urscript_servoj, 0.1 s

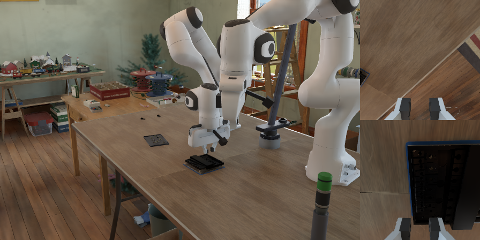R joints -10 34 52 140 -58 31 -180, 350 -12 55, 0 0 -100, 100 1 0, 22. L joints -54 -12 48 129 10 59 -59, 558 391 321, 0 0 -100, 74 67 1, 22. Camera 1202 1146 635, -50 -82 -30, -85 52 -2
servoj([-0.1821, 0.5859, 0.9073, 2.4515, -1.0073, 0.5351, -3.1443]) # right
rq_move(186) # right
servoj([-0.9395, -0.2013, 0.8464, 2.2492, 0.1741, 1.0310, -1.0298]) # left
rq_move(184) # left

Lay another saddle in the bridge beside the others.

servoj([-0.1851, 0.5845, 0.9108, 2.4523, -1.0035, 0.5363, -3.1468]) # right
